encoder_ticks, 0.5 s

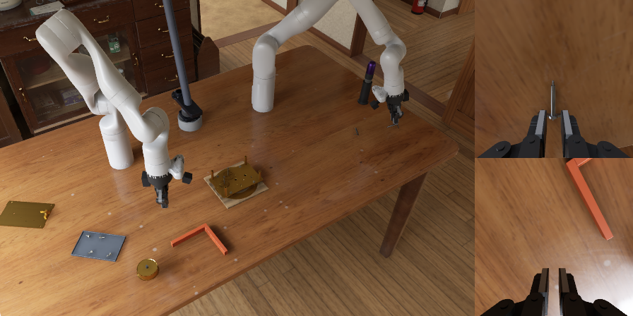R joints -29 31 -44 115 30 45 28, 431 -311 122, 0 0 -100, 87 -50 0, 10. L joints -43 43 -5 99 24 27 132, 465 707 52, 10 24 -96, -92 40 0, 15. Camera 1343 -610 1194, -61 39 -69, 53 85 0
1718,2402,1547,3359,2391,2563,2361,10,1563,2535,1987,3173,2323,2355,3550,15

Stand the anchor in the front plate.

1718,2402,1547,3359,2391,2563,2361,10,1573,2566,2003,3178,2335,2315,3534,15
